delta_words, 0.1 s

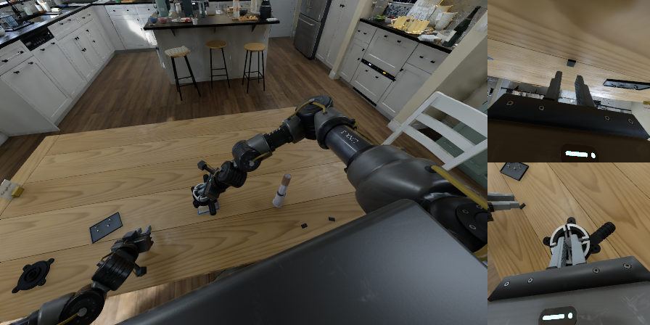R -170 593 330, -64 75 15, 20 -2 98, 12. L -403 685 197, -20 67 72, -96 0 -26, 26. Base. Camera 1484, 0 78 62, 100 0 0

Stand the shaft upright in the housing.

R down 5 tipaway 0 close 12 L right 0
